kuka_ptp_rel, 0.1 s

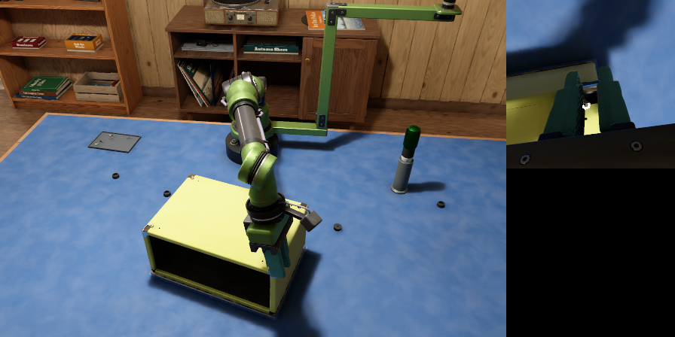R joints -2 58 25 35 -40 96 90, 601 136 166, 10 20 -97, 96 -26 5, 18. Camera 1140 166 814, -78 -11 -61, -13 99 -1

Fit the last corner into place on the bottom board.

PTP_REL {A1 0.26, A2 -0.53, A3 0.16, A4 1.21, A5 0.32, A6 -0.82, A7 0.51}
GRIP(16.1)
